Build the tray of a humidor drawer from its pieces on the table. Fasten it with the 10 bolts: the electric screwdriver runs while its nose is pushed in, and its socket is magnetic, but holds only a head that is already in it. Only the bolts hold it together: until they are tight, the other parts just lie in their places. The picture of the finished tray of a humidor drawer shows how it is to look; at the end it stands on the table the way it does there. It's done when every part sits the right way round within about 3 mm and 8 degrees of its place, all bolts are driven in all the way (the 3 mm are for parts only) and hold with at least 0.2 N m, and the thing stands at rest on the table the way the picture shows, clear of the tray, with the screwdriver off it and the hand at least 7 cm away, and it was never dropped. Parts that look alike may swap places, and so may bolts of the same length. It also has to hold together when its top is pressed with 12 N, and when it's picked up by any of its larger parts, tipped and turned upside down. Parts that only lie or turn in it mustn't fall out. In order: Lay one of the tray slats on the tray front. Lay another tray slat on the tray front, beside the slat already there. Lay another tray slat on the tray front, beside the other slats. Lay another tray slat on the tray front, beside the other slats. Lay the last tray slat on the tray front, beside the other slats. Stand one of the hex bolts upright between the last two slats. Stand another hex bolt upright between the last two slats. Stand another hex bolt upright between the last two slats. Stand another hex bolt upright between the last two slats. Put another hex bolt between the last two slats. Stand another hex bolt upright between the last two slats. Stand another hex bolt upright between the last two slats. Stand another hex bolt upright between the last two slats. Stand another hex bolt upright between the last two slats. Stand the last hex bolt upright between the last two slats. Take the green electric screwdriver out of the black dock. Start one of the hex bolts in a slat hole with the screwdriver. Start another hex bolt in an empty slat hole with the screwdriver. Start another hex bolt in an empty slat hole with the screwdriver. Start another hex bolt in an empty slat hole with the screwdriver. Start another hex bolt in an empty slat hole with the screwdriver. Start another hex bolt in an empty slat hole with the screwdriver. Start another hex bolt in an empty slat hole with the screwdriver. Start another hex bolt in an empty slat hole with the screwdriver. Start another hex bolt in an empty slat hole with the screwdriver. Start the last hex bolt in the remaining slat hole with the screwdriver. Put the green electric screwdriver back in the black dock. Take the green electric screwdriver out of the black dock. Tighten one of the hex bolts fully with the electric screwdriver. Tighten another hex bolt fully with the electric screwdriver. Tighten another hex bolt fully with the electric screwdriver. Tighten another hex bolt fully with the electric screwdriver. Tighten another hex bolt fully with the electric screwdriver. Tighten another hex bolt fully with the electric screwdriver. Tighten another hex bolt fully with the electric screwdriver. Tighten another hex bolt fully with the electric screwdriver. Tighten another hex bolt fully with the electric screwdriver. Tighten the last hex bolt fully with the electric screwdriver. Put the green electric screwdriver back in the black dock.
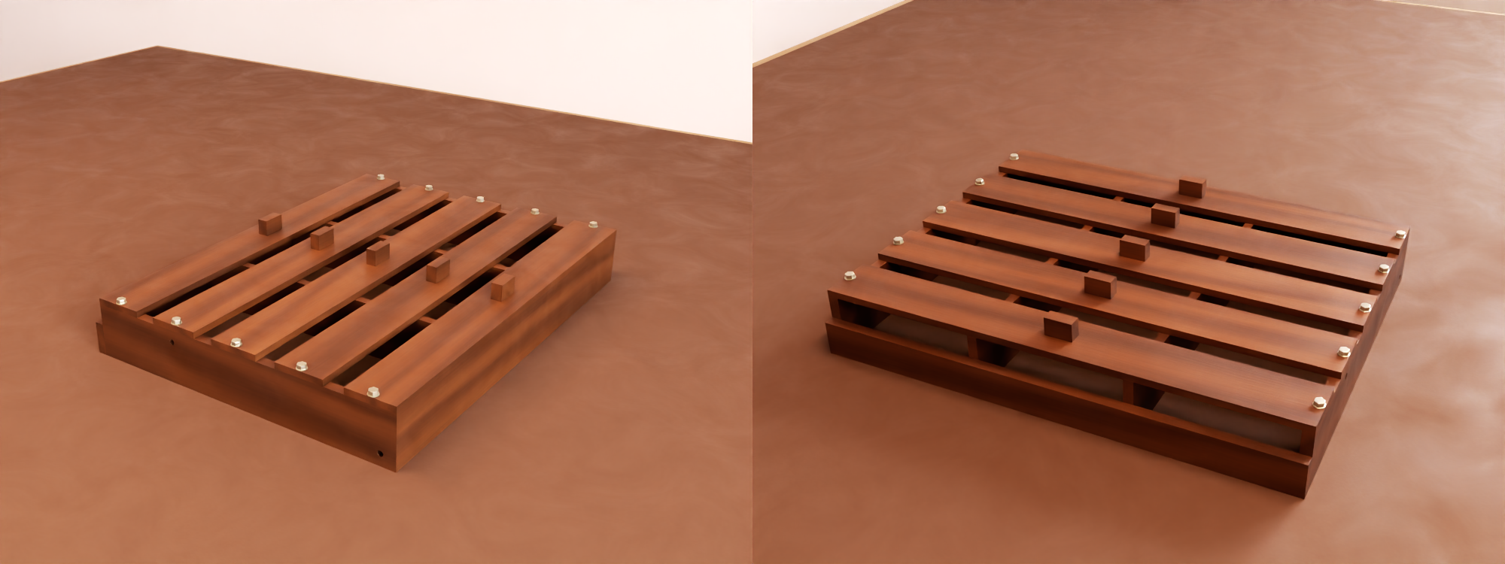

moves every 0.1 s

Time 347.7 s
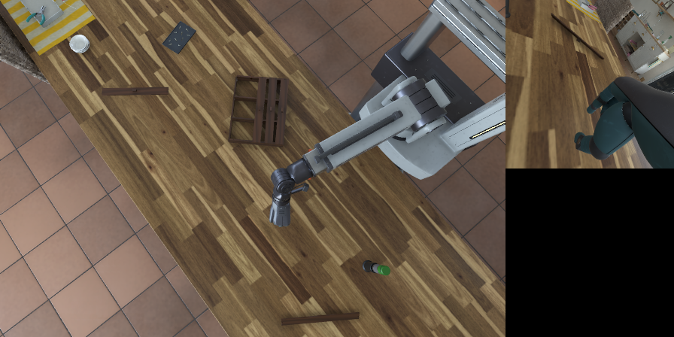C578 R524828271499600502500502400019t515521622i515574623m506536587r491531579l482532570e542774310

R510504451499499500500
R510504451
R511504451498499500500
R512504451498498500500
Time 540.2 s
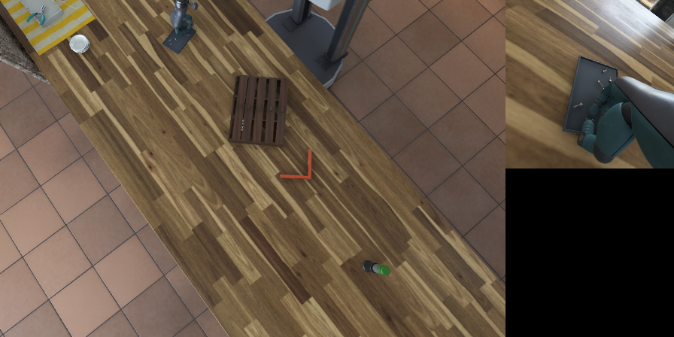C578 R415856500530595502423525442000t518535604i519560605m506536586r492531578l482532570e442794522

R500502500
R500502499
R500502499
R500502500
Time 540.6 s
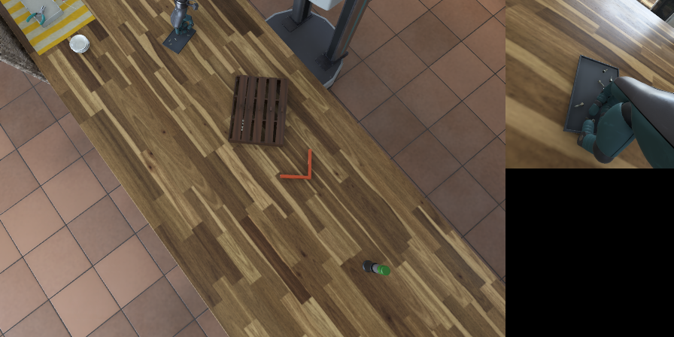C578 R415857499530596502423525442000t518535604i519560604m506536586r492531578l482532570e443795522

R499503500i500501500
Rt500502500i500499500
Rt500502499i500498500r500500499l501500499
R500501500t500504498i500497499m500498496r500499496l501499496
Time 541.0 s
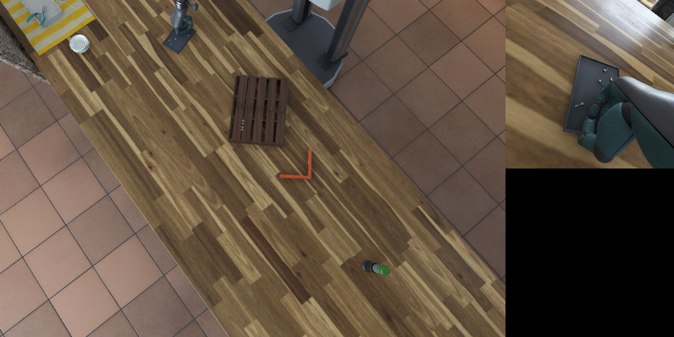C578 R415858499530596502423525442000t518537603i519558603m506536586r492531578l482532570e442795522

Rt500505498i500496499l502499496
R500501500i500497499m500498496r500499496l502499496
R500502500t500504499i500497499m500498496r500499496l502499496
Rt500502500i500498499m500499496r500499496l501499496
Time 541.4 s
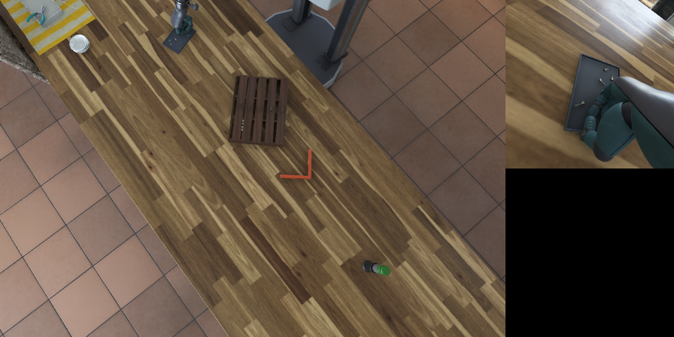C578 R415858500530595502423525442000t518541602i520554602m506533581r492530573l484531564e443795522

R499502499t500503500i500498499m500499496r500499496l501499496
R499502499i500498499m500499496r500499496
Rt500503499m500499496r500499496l500500498
Rm500499496r500499496l500500498
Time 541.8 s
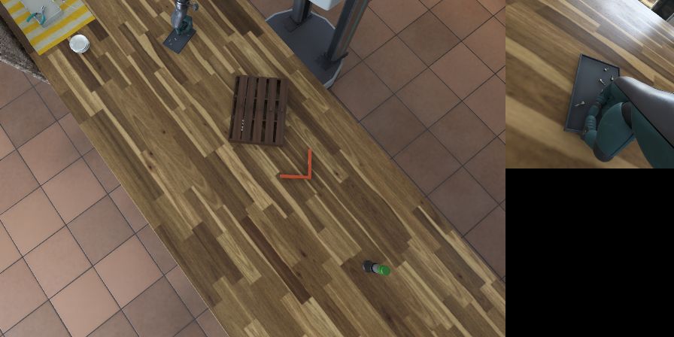C578 R415858499529596502423525442000t518542602i520553601m506532576r492528569l484530560e443796522

Rm500499496r500499496
Rt501503499m500500497r500500496l500501498
Rm500500497
Rm500501498
R500501500i500498500r500501498
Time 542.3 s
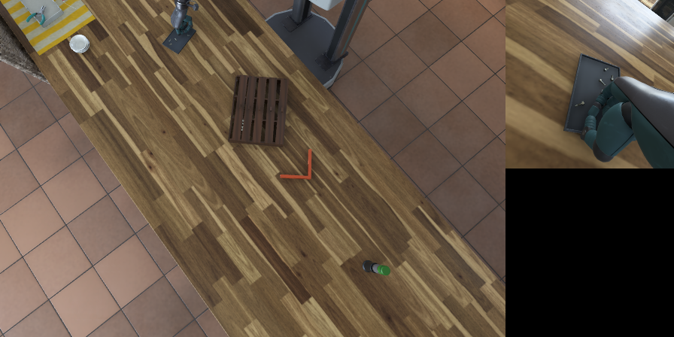C578 R415858499529596502423525442000t518542602i520553601m507532571r492528565l483531557e443796522

R500499500t500502500i500499500m500501501l501500501
R499497500r499501499l501500502
R499495500m500500503r499501500l500500503
R500493499r499501501l500500503
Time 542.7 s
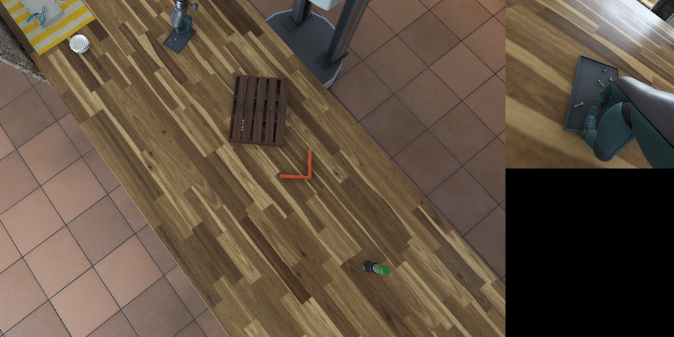C578 R415856500530595503423526442000t518542603i520554602m507533573r492529566l483531558e443794522

R500492499m500500503l500500503
Rr500500501l501500503
hold
R500500500m500501501
hold
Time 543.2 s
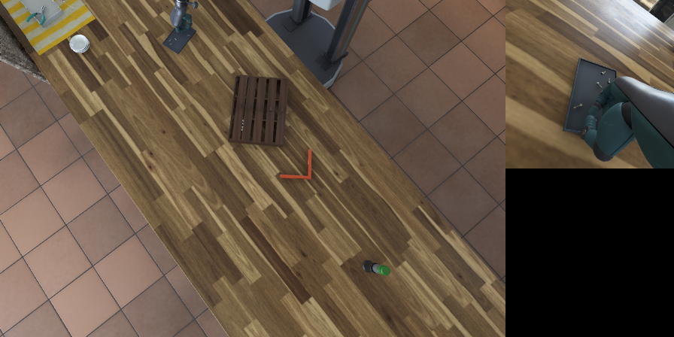C578 R415855500530595502423525442000t518542603i520554602m507533575r492529568l483531561e443793522

hold
Rm500500501
Rl500500502
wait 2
R501499496500501500500
R503498492
R506496487500502501500
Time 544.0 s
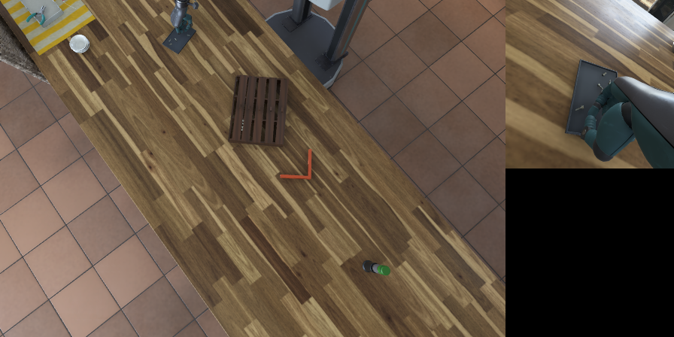C578 R416854498530595502422525443000t518542603i520554602m507533576r492529569l482530561e444792520

R509495482500503501500
R512494476500503501500
R514493472500504500500
R515492466500505501500
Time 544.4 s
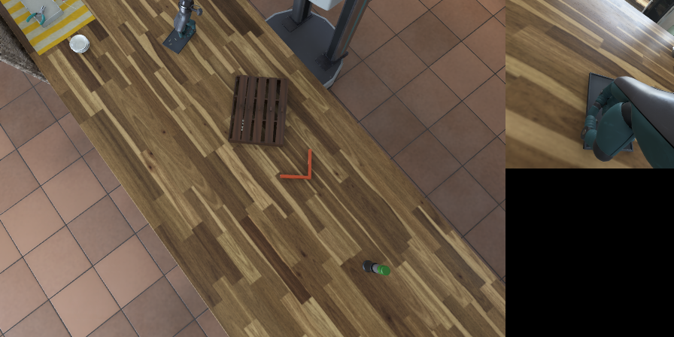C578 R421852488529596501419525447000t518542603i520554602m507533576r492529569l482530561e450790512

R517491462500506501500
R519490459501506501500
R520490457501506501500
R521491457500507501500
